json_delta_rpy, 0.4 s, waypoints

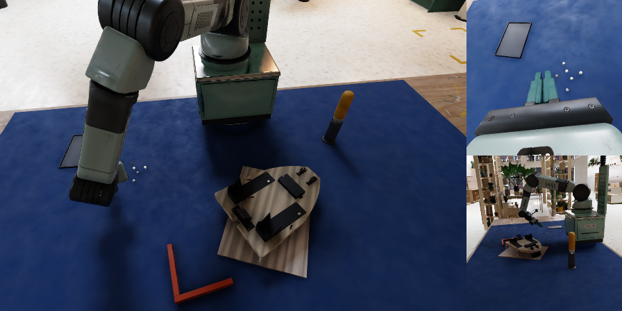R 259 -396 67, -72 -20 -66, -26 97 -1, 6. Camera 740 -129 633, -65 12 -75, 16 99 2

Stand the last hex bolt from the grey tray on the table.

{"arm": {"position": {"x": 24.2, "y": 60.6, "z": -20.3}, "rotation": {"roll": -5.1, "pitch": 18.9, "yaw": 19.7}, "grip": 0.00}}
